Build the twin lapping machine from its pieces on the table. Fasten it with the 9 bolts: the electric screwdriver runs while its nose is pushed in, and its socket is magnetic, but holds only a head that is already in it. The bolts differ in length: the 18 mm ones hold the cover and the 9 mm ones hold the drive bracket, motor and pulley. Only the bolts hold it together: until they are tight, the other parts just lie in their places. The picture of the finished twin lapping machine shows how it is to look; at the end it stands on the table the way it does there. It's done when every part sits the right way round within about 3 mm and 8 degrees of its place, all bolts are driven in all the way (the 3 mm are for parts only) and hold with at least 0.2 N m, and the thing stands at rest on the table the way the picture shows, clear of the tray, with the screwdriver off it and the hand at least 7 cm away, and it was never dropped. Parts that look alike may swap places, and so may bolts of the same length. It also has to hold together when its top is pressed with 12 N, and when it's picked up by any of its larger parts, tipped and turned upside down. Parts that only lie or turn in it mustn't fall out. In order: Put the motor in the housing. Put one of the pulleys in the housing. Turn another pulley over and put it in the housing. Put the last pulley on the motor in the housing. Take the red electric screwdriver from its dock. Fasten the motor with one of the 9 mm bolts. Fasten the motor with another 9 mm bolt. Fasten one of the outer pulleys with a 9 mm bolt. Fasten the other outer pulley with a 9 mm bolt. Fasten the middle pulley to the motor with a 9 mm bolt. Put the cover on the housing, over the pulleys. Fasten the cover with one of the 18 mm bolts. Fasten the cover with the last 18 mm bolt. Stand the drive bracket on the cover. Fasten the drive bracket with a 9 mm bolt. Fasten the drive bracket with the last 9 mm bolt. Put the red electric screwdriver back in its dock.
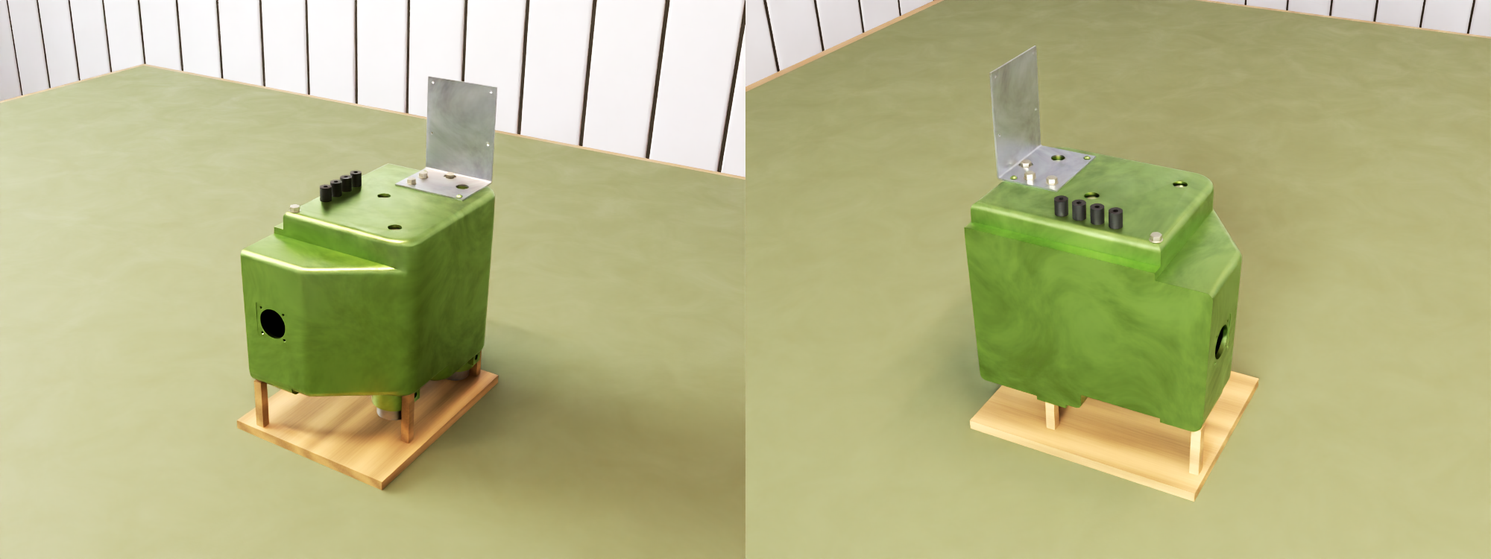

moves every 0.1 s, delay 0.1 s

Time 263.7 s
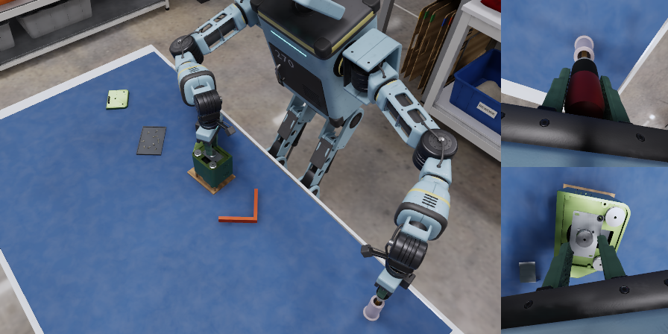C551 R469793505500600500465500407034e446748578 L593790377500600500566500575037e625728447

R501488500 L499468500
R500493500 L500468500
L501468500
L500473500
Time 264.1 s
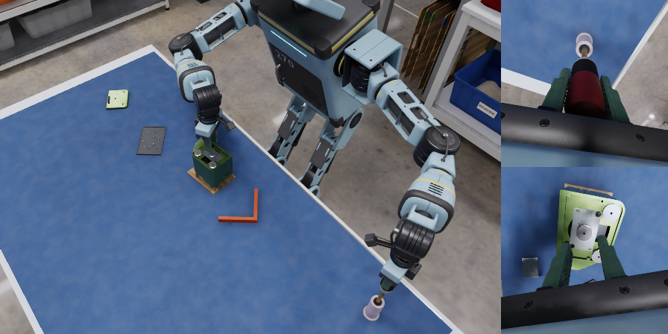C551 R469788505500600500464500407034e446746577 L593774377500600500566500575037e625725447

L500480500
L500489500
L500495500
hold
